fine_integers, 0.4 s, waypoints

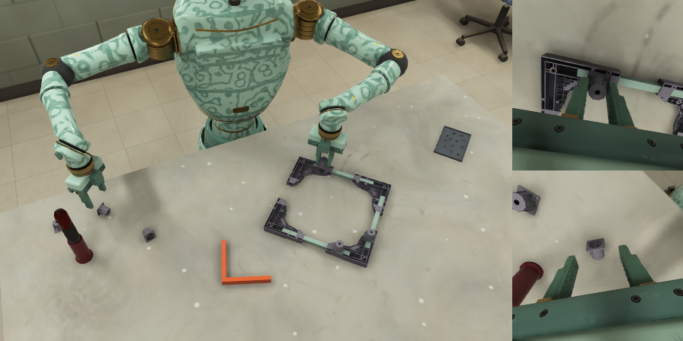R 459 -504 76, 0 1 -100, -84 54 0, 58. L 469 204 55, -1 0 -100, 61 79 -1, 26. Base. Camera 1338 -238 1086, -64 16 -75, 24 97 0
45947,-50403,7569,-15065,27478,126,5813,46919,20401,5481,-10164,-29671,94,2593,0,0,0

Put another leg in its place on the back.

45955,-50908,7393,-14641,27801,-32,5601,46916,20407,5482,-10165,-29671,96,40,0,-1,1
